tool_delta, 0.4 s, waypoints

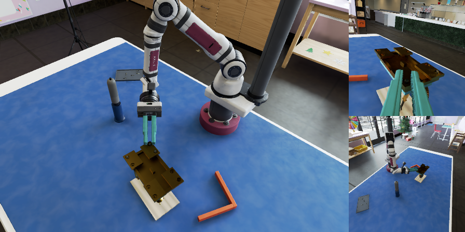R -65 554 419, 7 16 -98, -100 -3 -7, 13. Camera 724, 2 73 69, 100 -2 0

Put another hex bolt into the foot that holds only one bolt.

R505500499
